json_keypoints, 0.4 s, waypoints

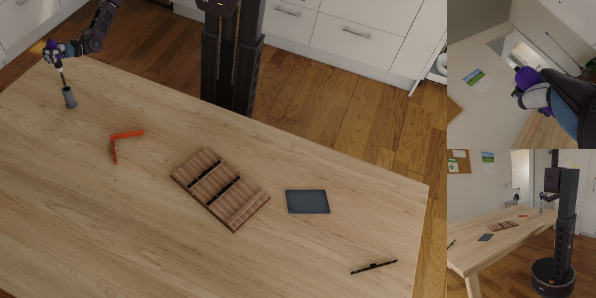R 494 -458 283, 94 31 15, 28 -94 17, 0, tips 29 51 87, 17 31 65, 5 31 64, -8 27 62, -18 26 59. Base. Camera 1264 514 1208, -58 -22 -79, -41 91 6
{"arm": {"points": [381.8, -495.3, 264.4, 491.6, -448.7, 281.1, 497.3, -467.6, 284.4], "thumb": [29.2, 51.2, 87.4], "index": [16.6, 31.0, 65.3], "middle": [4.6, 30.5, 64.5], "ring": [-7.6, 26.6, 61.9], "little": [-18.1, 26.0, 58.5]}, "base": [0.0, 0.0, 0.000]}

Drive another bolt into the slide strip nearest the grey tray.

{"arm": {"points": [381.7, -494.9, 265.8, 491.5, -448.2, 282.3, 497.2, -467.1, 285.7], "thumb": [27.7, 62.4, 80.1], "index": [17.6, 38.4, 43.5], "middle": [4.5, 36.9, 42.7], "ring": [-8.4, 34.2, 38.1], "little": [-17.4, 35.5, 36.8]}, "base": [-0.2, -0.1, -0.001]}
